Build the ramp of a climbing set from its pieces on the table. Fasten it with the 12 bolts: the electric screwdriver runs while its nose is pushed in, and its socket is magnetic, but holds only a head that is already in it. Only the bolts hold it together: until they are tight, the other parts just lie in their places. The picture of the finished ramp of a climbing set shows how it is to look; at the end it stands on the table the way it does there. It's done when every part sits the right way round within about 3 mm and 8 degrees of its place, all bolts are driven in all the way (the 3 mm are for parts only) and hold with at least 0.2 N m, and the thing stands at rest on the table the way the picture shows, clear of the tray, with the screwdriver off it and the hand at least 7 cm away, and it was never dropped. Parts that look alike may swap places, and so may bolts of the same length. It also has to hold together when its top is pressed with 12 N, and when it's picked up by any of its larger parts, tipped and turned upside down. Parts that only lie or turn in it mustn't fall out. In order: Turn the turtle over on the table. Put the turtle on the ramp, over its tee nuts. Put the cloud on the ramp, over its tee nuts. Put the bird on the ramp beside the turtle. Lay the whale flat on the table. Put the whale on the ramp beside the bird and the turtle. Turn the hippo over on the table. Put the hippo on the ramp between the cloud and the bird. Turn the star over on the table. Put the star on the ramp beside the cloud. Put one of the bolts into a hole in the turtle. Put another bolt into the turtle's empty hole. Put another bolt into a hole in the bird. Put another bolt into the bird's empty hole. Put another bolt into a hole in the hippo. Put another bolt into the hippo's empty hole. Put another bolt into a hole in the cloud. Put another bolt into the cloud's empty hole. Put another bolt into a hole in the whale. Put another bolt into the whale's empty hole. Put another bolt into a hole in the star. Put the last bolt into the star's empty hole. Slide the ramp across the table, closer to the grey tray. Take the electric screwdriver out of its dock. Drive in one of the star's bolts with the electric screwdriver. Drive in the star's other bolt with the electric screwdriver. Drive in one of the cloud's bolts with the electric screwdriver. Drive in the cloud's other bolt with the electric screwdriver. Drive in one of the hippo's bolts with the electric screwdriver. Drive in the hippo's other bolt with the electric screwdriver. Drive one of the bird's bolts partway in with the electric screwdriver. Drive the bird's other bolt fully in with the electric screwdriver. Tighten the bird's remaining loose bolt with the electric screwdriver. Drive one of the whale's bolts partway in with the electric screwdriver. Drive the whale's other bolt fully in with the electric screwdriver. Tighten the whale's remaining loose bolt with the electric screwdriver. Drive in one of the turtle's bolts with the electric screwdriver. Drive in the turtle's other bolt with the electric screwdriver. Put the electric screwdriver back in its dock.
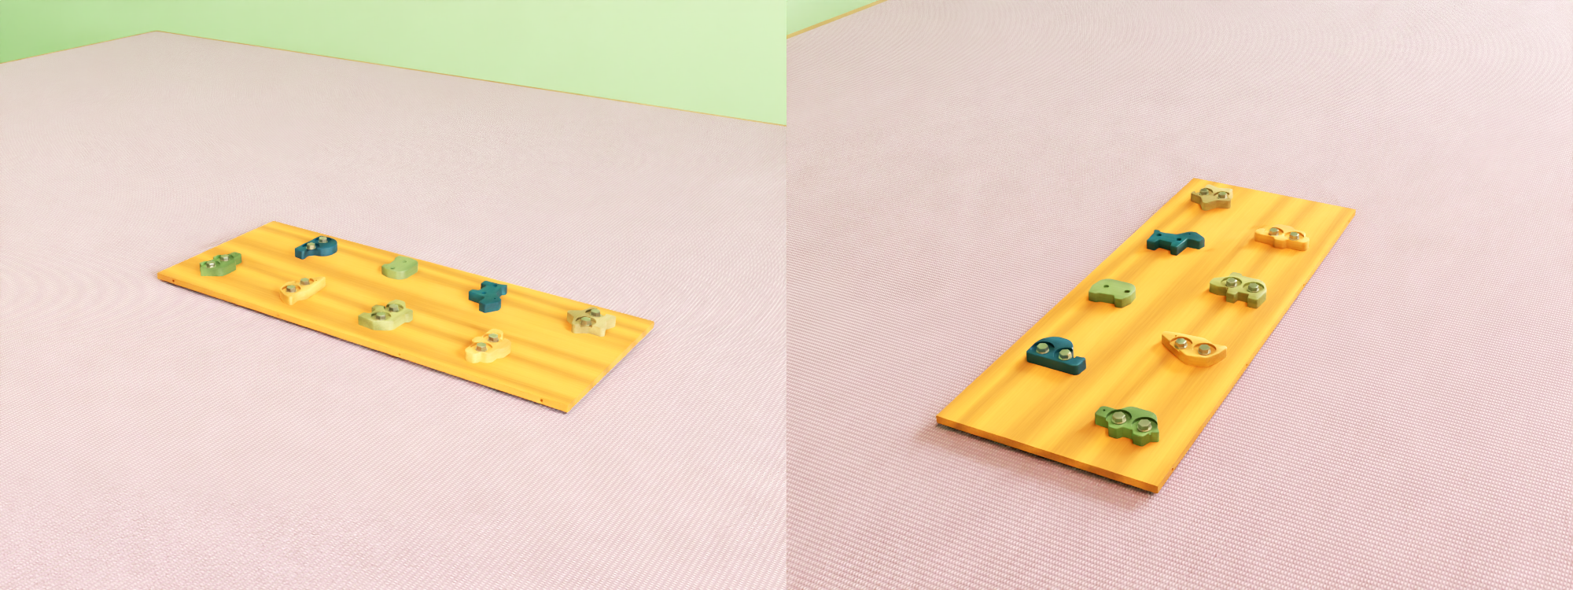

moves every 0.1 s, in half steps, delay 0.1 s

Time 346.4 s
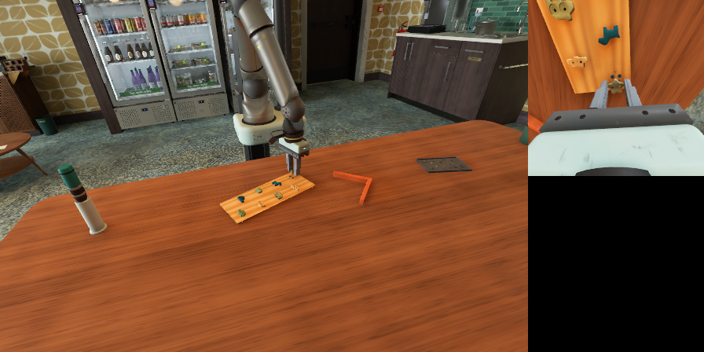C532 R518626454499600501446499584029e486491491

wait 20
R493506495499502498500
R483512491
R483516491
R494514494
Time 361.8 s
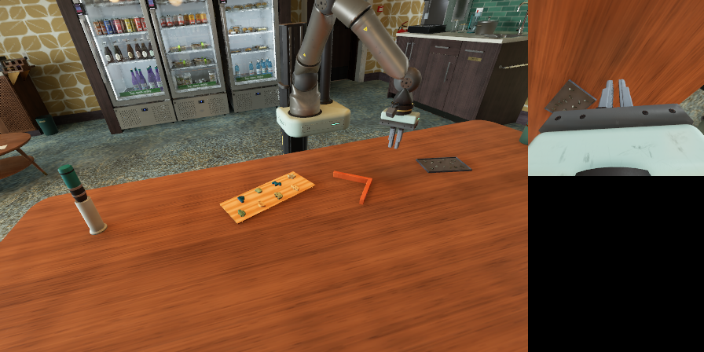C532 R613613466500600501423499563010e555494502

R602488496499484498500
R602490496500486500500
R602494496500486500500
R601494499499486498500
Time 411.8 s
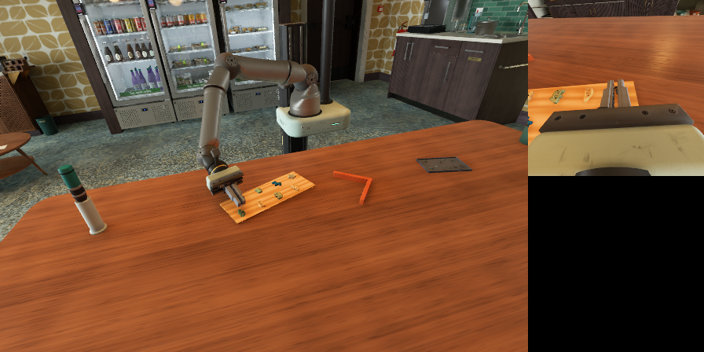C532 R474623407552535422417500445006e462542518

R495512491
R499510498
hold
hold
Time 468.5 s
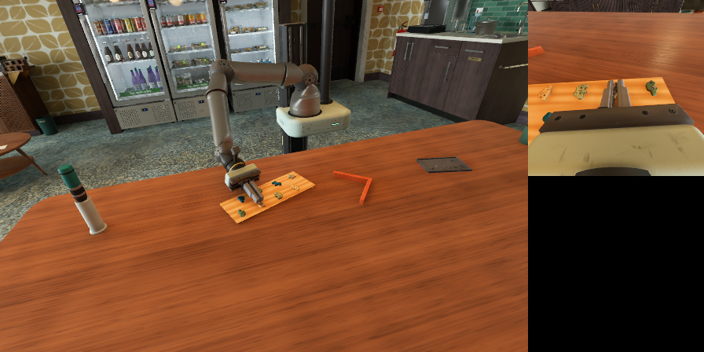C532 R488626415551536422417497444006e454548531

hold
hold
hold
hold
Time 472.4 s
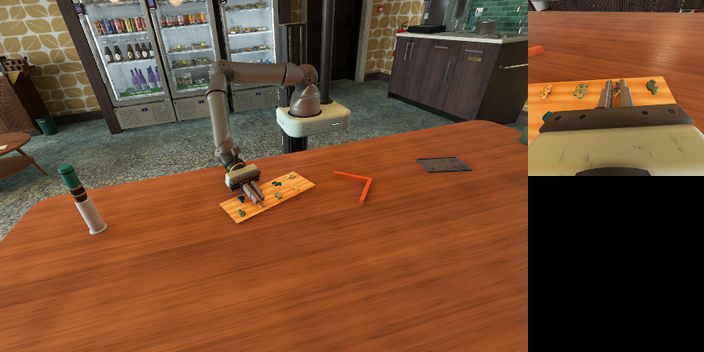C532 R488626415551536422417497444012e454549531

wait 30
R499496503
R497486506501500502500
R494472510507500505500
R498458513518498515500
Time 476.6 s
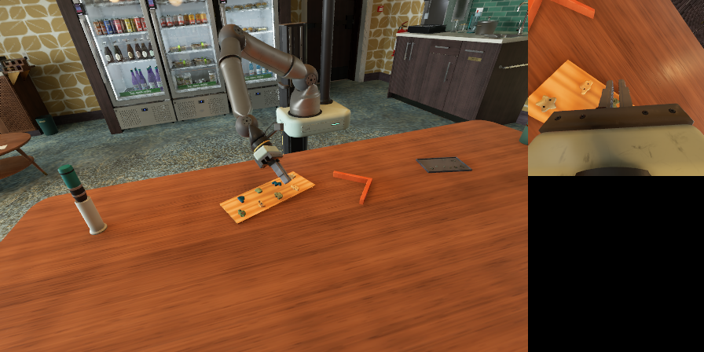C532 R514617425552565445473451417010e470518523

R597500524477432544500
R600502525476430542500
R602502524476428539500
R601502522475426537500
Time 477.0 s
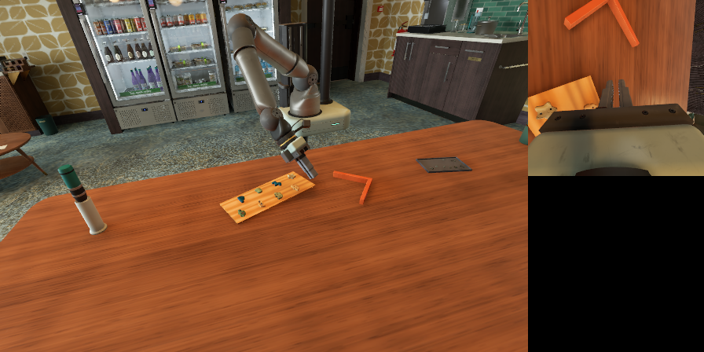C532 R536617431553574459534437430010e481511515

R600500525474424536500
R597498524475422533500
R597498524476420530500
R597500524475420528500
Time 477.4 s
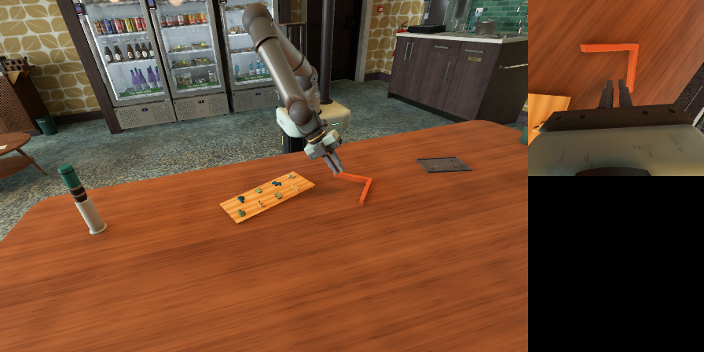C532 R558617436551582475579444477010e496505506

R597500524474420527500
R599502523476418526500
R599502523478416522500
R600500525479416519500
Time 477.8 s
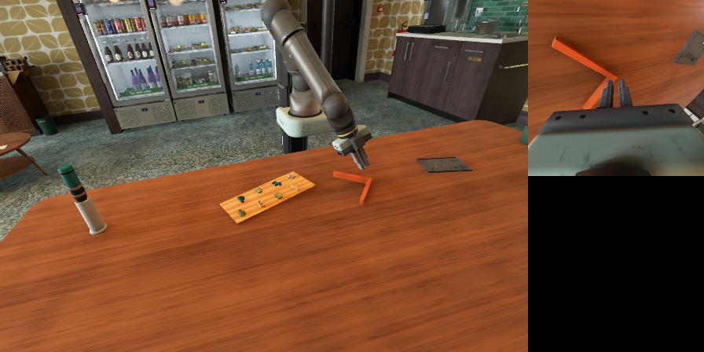C532 R577617441546588487586460532010e513502499

R600500525479416519500e566510466
R601502527479414519500
R598504526480414517500
R597504524481414516500
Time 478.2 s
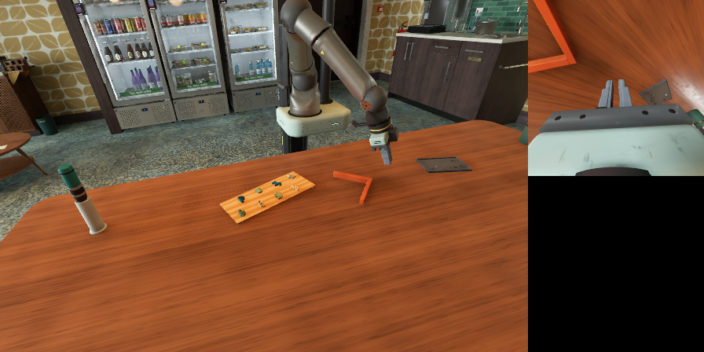C532 R602618447534594500544484589010e528505491

R596504523483414515500
R599502523485414514500
R600500525486416512500
R597502524488416511500
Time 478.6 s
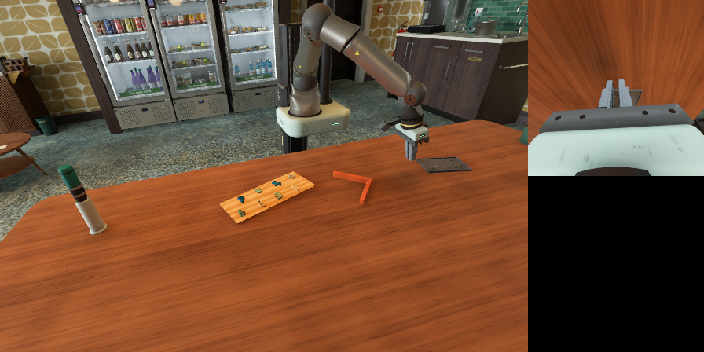C532 R621618451523597505487498599010e544511484

R592504523491418512500
R585510520493424511500e579554484
R570518517493438508500
R540530509496464505500
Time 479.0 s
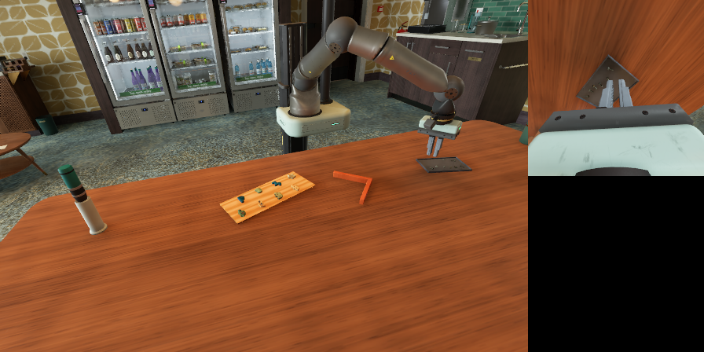C532 R644619457507599508426500567010e562522480

R516532504498486501500
hold
R500504500
hold
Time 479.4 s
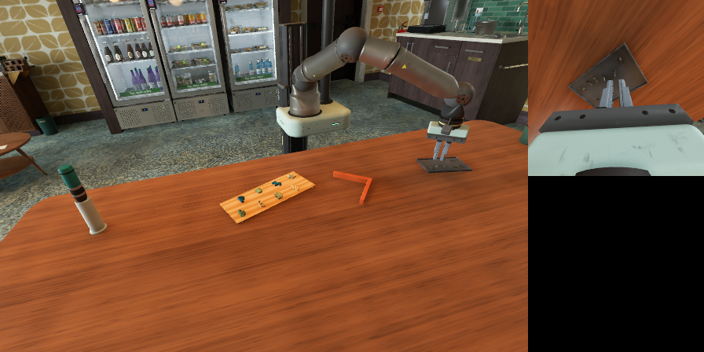C532 R650625459504600507415499553010e569528479

hold
hold
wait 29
R499506494
R493516483
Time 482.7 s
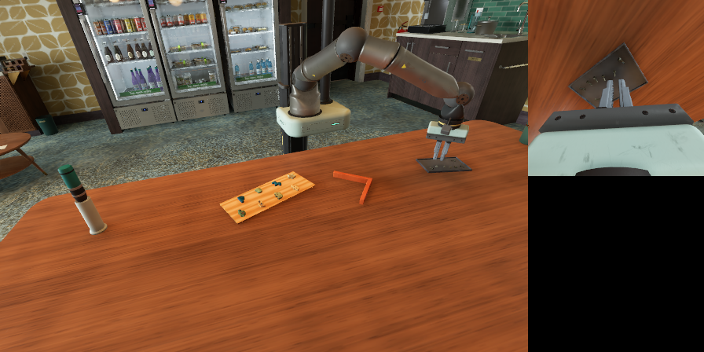C532 R649625458504600507416500554010e569528479

R488522479
R489520481
R493516488
R497514495
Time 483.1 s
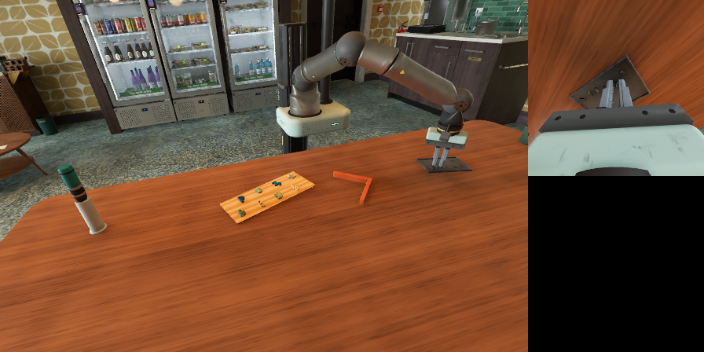C532 R647629454504600507416500554010e568530478

R499510498
R500508500
hold
R501502502
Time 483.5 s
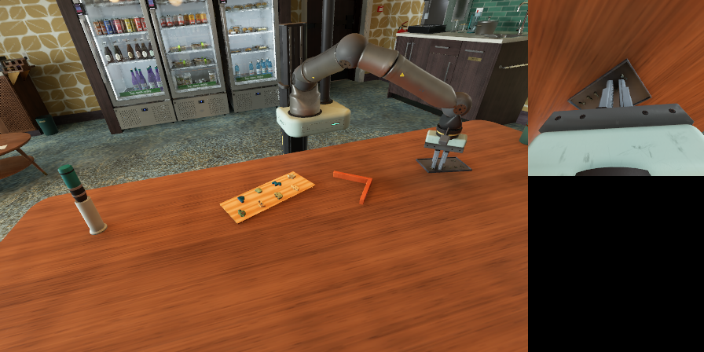C532 R647631454504600507416500554010e568532477

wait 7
R499500498
R498500497
R498498497
hold
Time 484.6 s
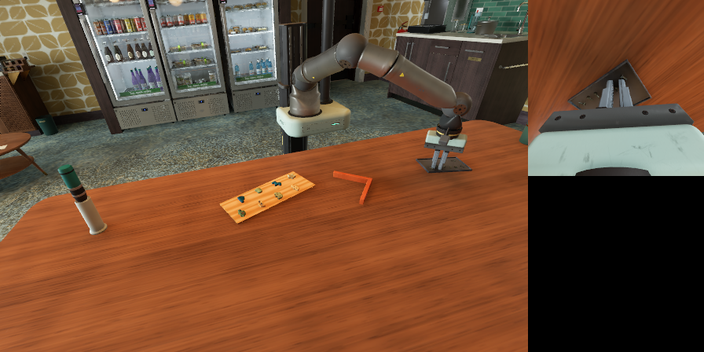C532 R647631454504600507416500554010e568532477

hold
hold
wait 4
R500500500500500500497
hold
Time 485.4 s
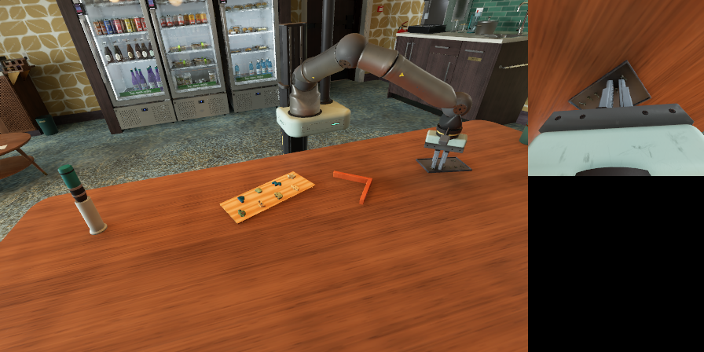C532 R647631454504600507416500554010e568532477

hold
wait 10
R500496500500500500497
R500482500
R500466500
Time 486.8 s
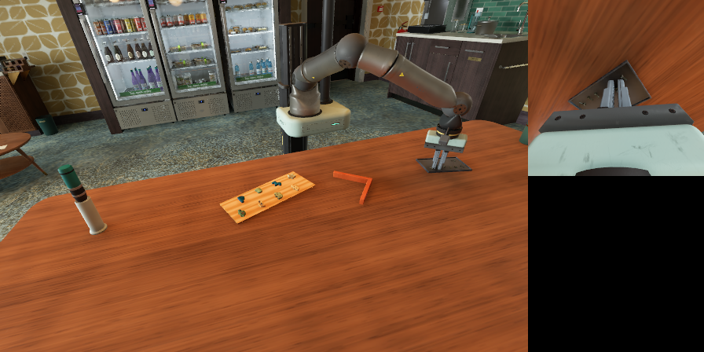C532 R647631454504600507416500554006e568532477

R497452499500502500500
R483450498502516499500
R453462495502550492500e441454509
R425478490505580488500
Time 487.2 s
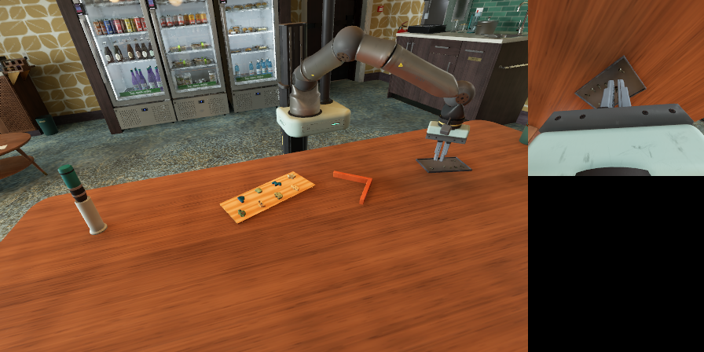C532 R646623453505600507417500556006e565525479

R409488486509594483500
R408494484511598482500
R406498485515600482500
R410498488517598481500
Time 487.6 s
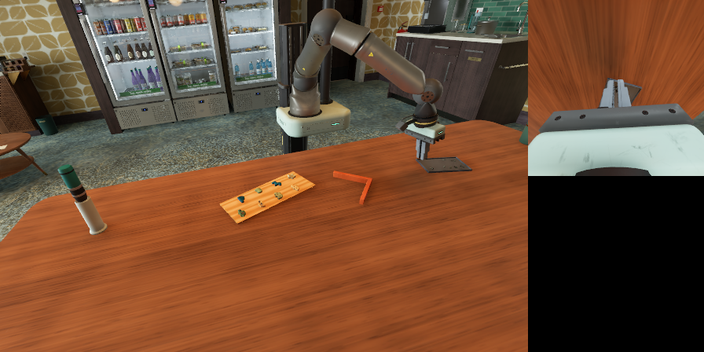C532 R629618451519598504464503593006e547513484

R410496488518598480500
R410496488522596478500
R410496485524594477500
R412496484525594476500
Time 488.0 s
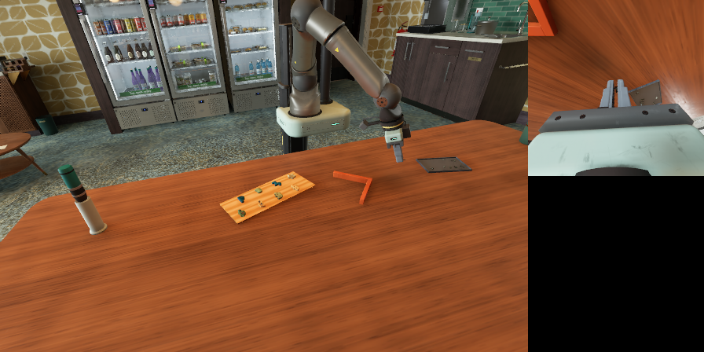C532 R607617448536593496546487588006e532503492

R413496486526594473500
R411500487529592470500
R411500487529590467500
R411498487528590465500
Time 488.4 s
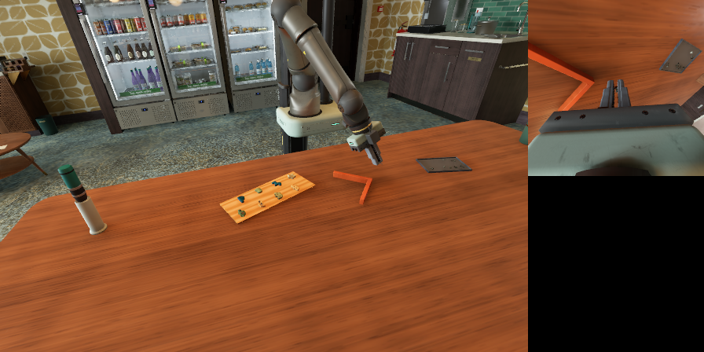C532 R587617444547587483586459532006e516500499

R411496487530588464500
R410496485532586460500
R410498485532584456500
R410500485530582452500
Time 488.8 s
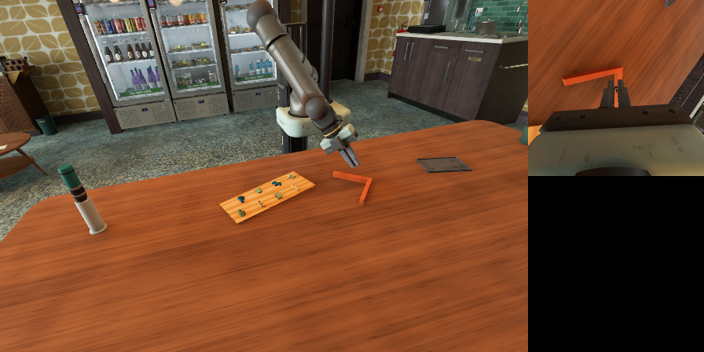C532 R567616441554578468569437463006e495505508

R409500483531582450500
R408498484532580447500
R408498484532576444500
R407498483530574441500
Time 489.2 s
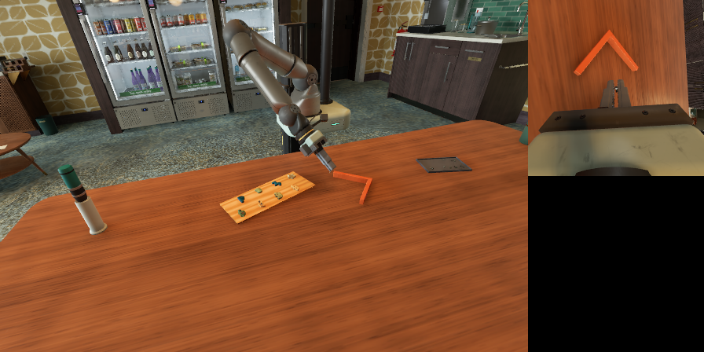C532 R547616438556567451505438422006e472517521

R405498484528572437500
R406498485527568436500
R410502485523560436500
R423506487515548445500
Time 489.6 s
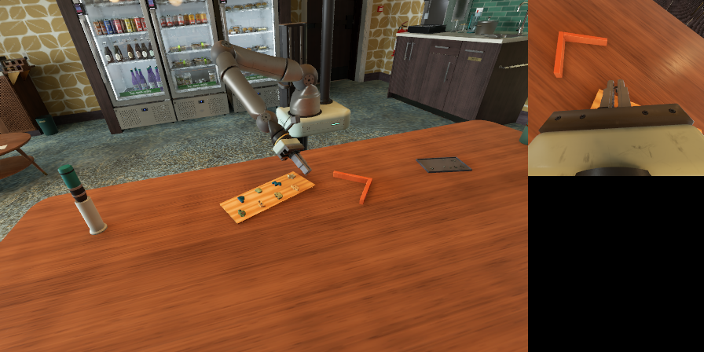C532 R526615434552554434438471427006e456535538

R438516490506530462500
R456524491498514476500
R468528493492506486500
R479524496492502493500
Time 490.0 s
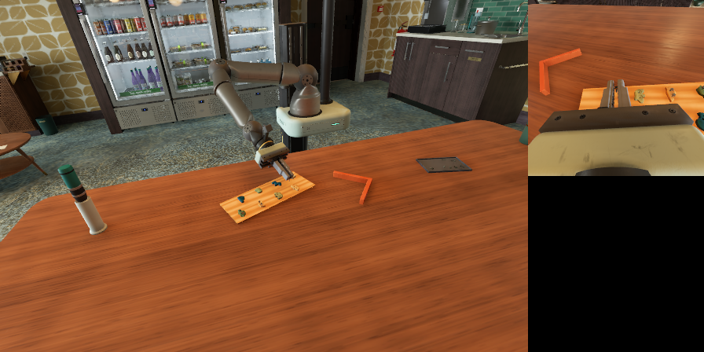C532 R513618432550544425418498443006e449552549

R489512497
hold
hold
hold
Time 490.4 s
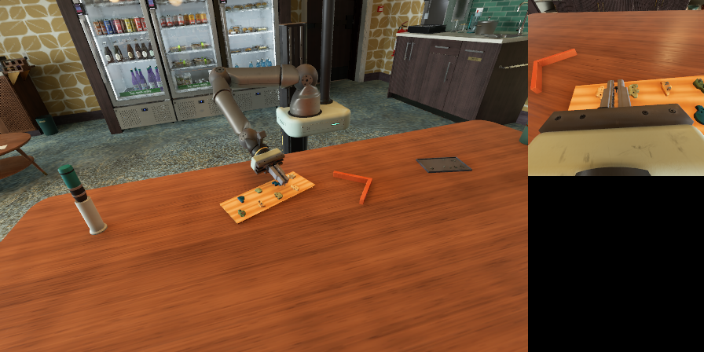C532 R509621431551538423417499445006e448558551

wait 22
R499500498
R496502489
R490502478
R487502473
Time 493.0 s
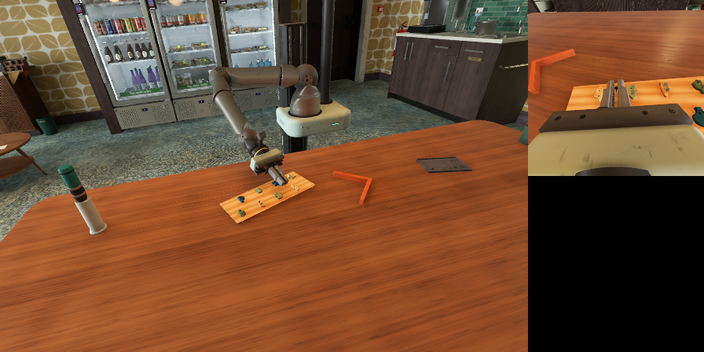C532 R509622429551538423417499445006e448558550

R483504471
R484506472e503502477
R487508478
R492510486
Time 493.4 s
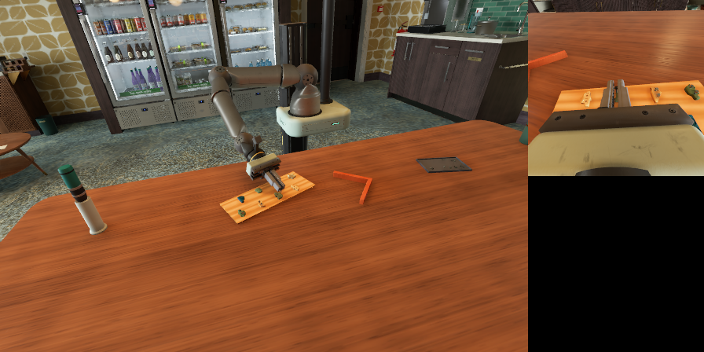C532 R505622423551538423417499445006e449556544

R498512492
R501506497
R500502500
hold
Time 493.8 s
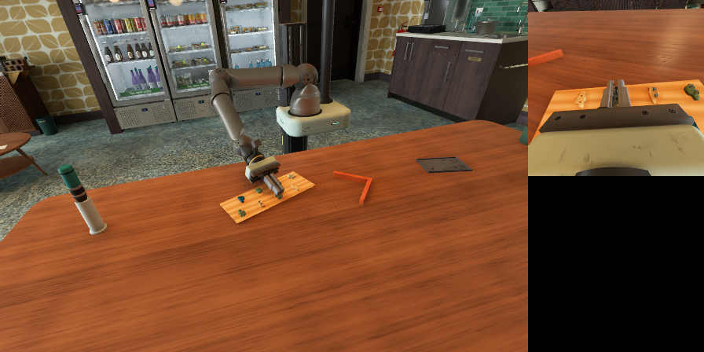C532 R505624422551538423417499445006e450558542

hold
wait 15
R500502500504500502500
R500502500506500503500
R502502499505500501500
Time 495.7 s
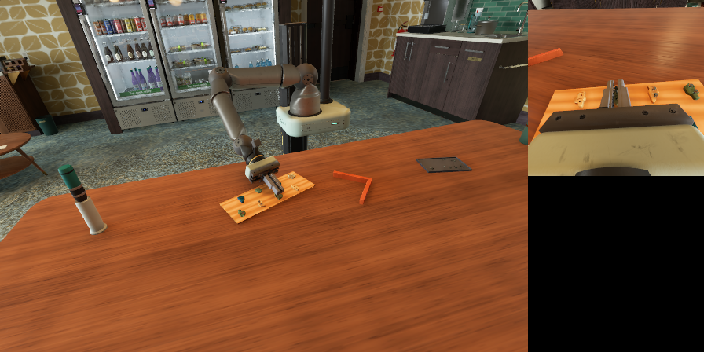C532 R505624422551539423417499445006e450557542

R500504500
R500506500
R500508500
hold
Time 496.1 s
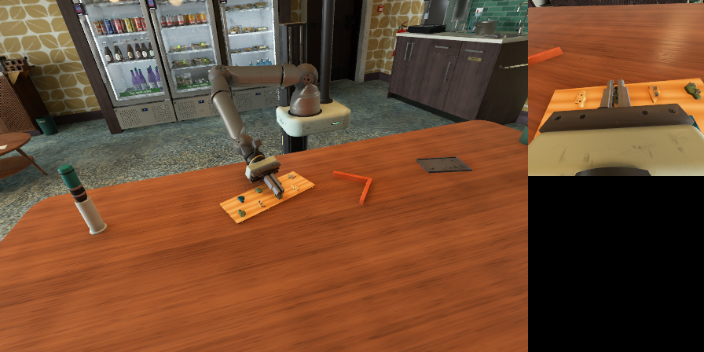C532 R505625422550541424417500445006e450555540

hold
hold
hold
hold
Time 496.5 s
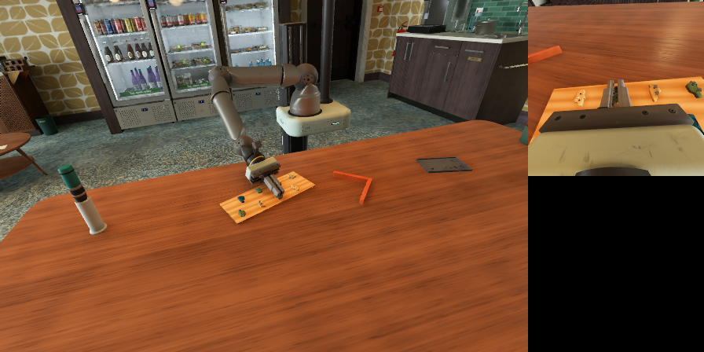C532 R505626422550541424417500445006e450556540

hold
hold
hold
hold
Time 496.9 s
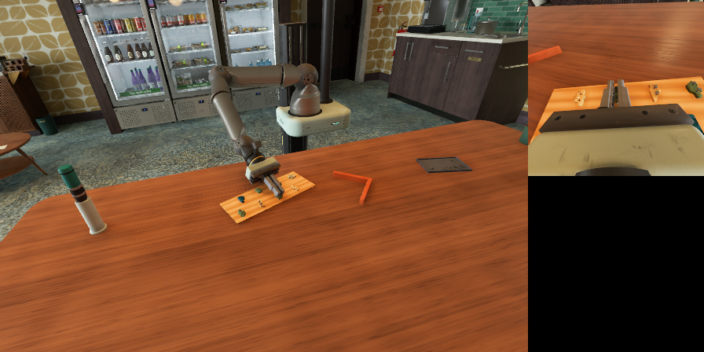C532 R505626422550541424417500445006e450556540

hold
hold
hold
hold
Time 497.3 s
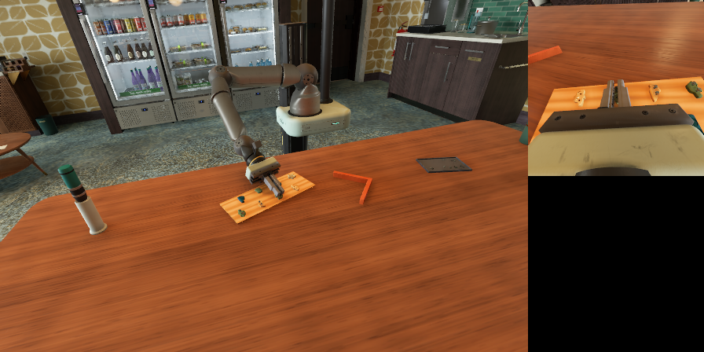C532 R505626422550541424417500445006e450555540

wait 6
R500500500499500503500
hold
R500502500501500502500
R500504500
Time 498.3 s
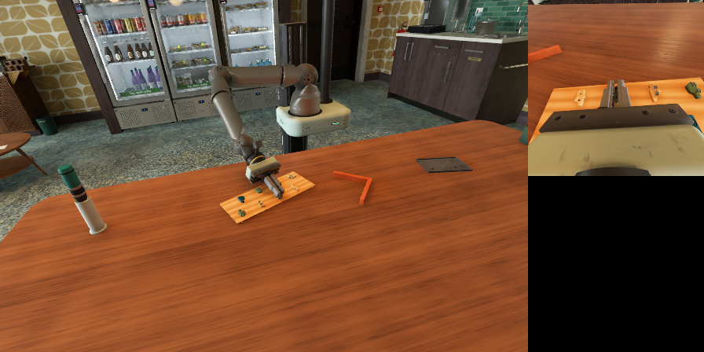C532 R505626422550542424417499445006e450555540

hold
R500502500
hold
hold
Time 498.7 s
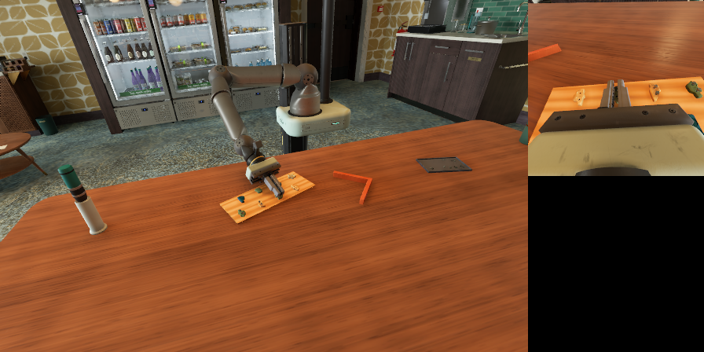C532 R505626422550542424417499445006e450555540

hold
hold
hold
R500500500500500500506
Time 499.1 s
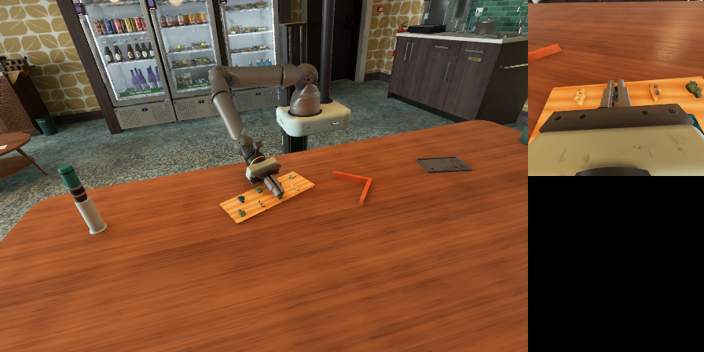C532 R505626422550542424417499445006e450555540

hold
hold
hold
hold
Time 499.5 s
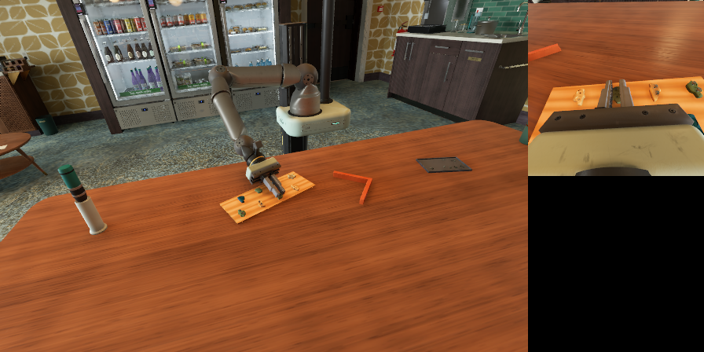C532 R505626422550542424417499445012e450555540

hold
hold
hold
hold
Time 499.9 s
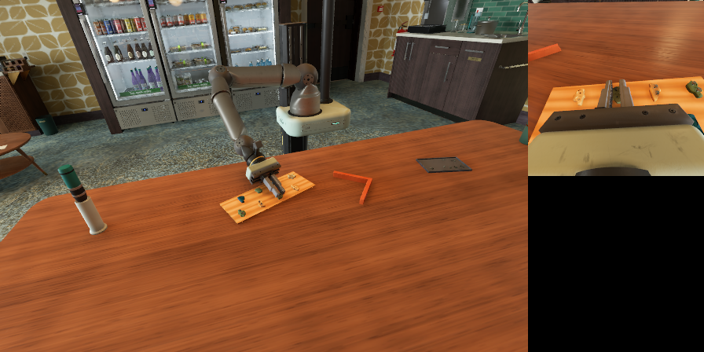C532 R505626422550542424417499445012e450555540

hold
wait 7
R498496501
R496486505501500502500
R494472510506498506500
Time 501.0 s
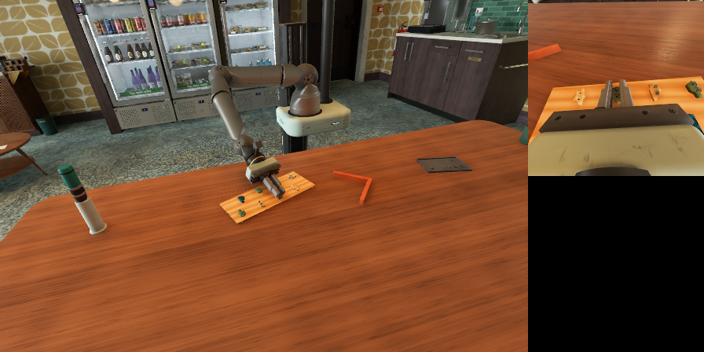C532 R505626422550542424417499445012e450555540

R497460515515496514500
R516456519519486528488
R553468520504466546500
R585486522488446555500
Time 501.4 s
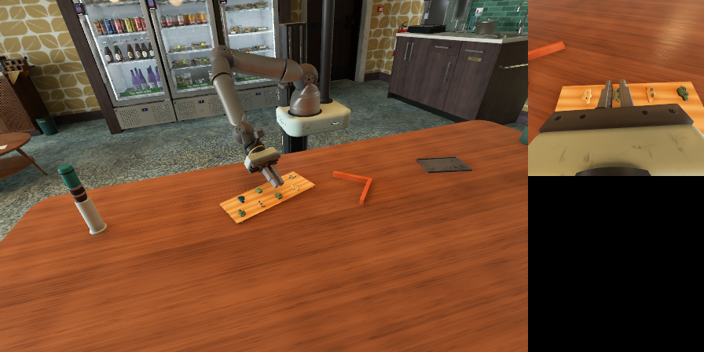C532 R505618425547555431420494440004e458532535

R596498523481436555500
R600500521477432553500
R600500521476428551500
R600500521475426549500
